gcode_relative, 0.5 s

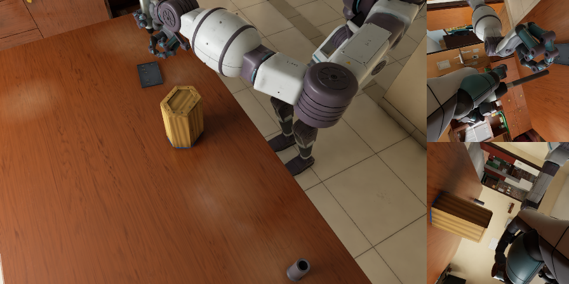R 729 -173 237, 80 58 -14, -57 81 11, 0, tips 24 50 133, 28 66 135, 9 56 78. L 795 -191 375, 80 -44 -42, 52 85 10, 0, tips 84 -118 98, 31 -43 87, 7 -40 73. Base. Camera 962 710 1008, -26 -49 -83, -89 46 1

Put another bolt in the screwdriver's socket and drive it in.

T1 G91 G1 X6.0 Y5.4 Z0.8 A0.0 B-0.2 C11.1 S0.0
